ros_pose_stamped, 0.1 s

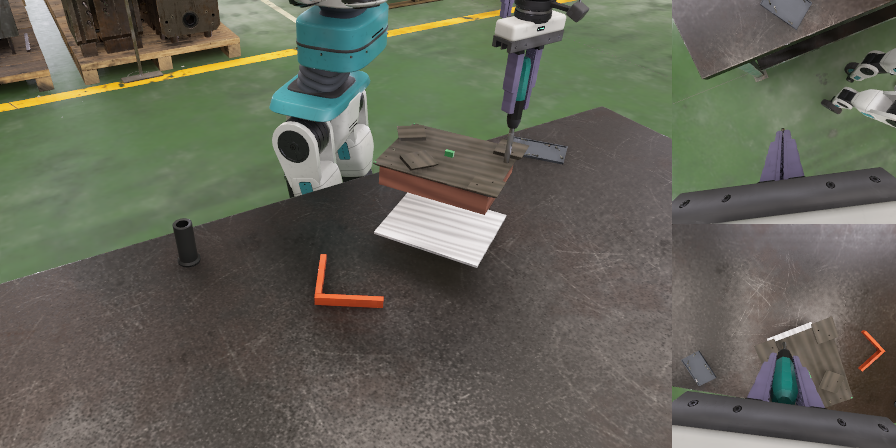R 556 -353 313, 0 0 -100, -57 -82 0, 27. L 399 390 261, -1 1 -100, -76 -65 0, 2. Base. Camera 673 -1458 802, -33 73 -59, 91 41 0
right_pose: {position: {x: 0.5563, y: -0.3534, z: 0.3126}, orientation: {x: 0.954, y: -0.301, z: 0.001, w: 0.001}}
right_gripper: {position: 0.0275}
left_pose: {position: {x: 0.3991, y: 0.3902, z: 0.2614}, orientation: {x: -0.908, y: 0.419, z: 0.005, w: 0.005}}
left_gripper: {position: 0.0016}
base: {forward: 0.0000, left: 0.0000, turn_left: 0.000}

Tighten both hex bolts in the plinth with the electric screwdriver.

right_pose: {position: {x: 0.5564, y: -0.3522, z: 0.3136}, orientation: {x: 0.902, y: -0.432, z: 0.000, w: 0.001}}
right_gripper: {position: 0.0001}
left_pose: {position: {x: 0.3988, y: 0.3905, z: 0.2614}, orientation: {x: -0.908, y: 0.419, z: 0.005, w: 0.005}}
left_gripper: {position: 0.0001}
